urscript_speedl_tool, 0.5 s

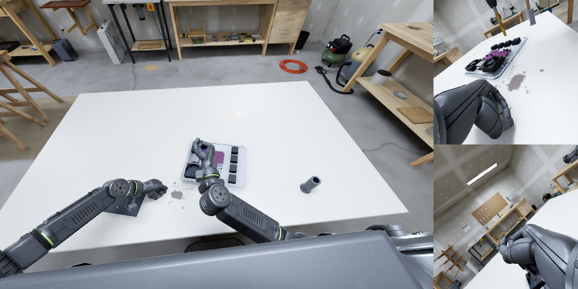R -81 426 312, -77 8 63, 63 -4 77, 0, tips 30 55 86, 17 32 56, 5 30 58, -7 25 57, -18 24 55. L -246 698 223, 17 97 -17, -72 1 -70, 0, tips 15 -34 89, 16 -45 90, 6 -38 54, -8 -35 49, -18 -34 44. Base. Head -6 54. Camera 1454, 0 81 59, 100 0 0

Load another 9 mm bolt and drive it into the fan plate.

speedl(in_tool([-0.004, -0.073, 0.002, 0.18, 0.02, -0.23]), a=5) # right
rq_move(255) # right
set_thumb([0.000, 0.000, 0.000]) # right
set_index([0.000, 0.000, 0.000]) # right
set_middle([0.000, 0.000, 0.000]) # right
set_ring([0.000, 0.000, 0.002]) # right
set_little([0.000, 0.000, 0.000]) # right
speedl(in_tool([0.002, 0.000, -0.009, 0.00, 0.00, 0.00]), a=5) # left
rq_move(255) # left
set_thumb([0.000, 0.000, 0.000]) # left
set_index([0.000, 0.000, 0.000]) # left
set_middle([0.000, 0.000, 0.000]) # left
set_ring([0.000, 0.000, 0.000]) # left
set_little([0.000, 0.000, 0.000]) # left
set_base([0.000, 0.000, 0.000])
set_head([0.00, 0.00])
